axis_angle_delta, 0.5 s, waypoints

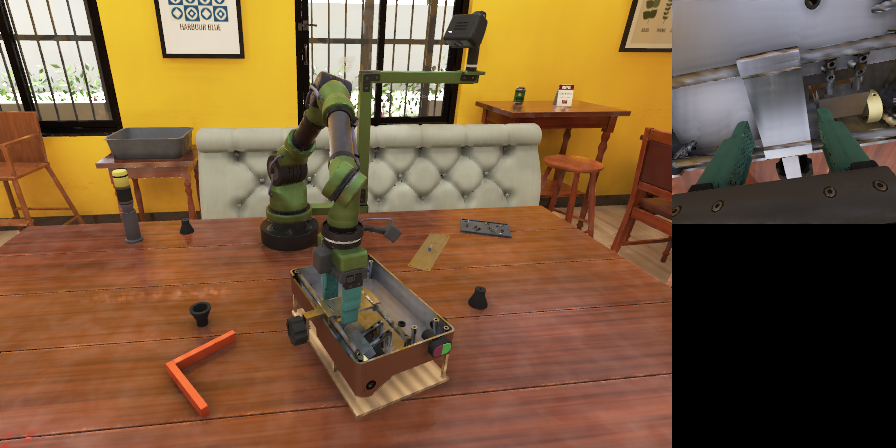R 496 79 114, 0 -2 -100, 95 32 -1, 66. Camera 1075 -6 535, -90 12 -42, 13 99 1

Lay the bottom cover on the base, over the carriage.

position: -0.5 0.3 1.6; rotation: 0.98 0.14 0.16 0.2
